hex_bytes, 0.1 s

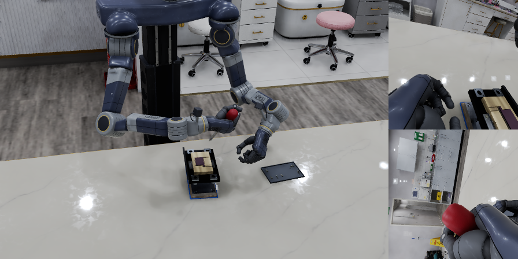R 170 830 1344, 55 -27 79, 81 42 -42, 0, tips 35 62 103, 19 35 71, 5 36 68, -9 32 63, -22 31 60. L 184 1028 1310, -80 60 -7, -16 -11 98, 6, tips 17 -32 107, 18 -62 108, 6 -44 74, -10 -40 66, -21 -39 59. Base. Camera 1149, 1 57 82, 100 -2 0

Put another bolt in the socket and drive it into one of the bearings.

76271B858888789710FFF80080080080080080080080080080080080080080080081F8467ED7E272B929F19800800800800800800800800800800800800800800800800800800
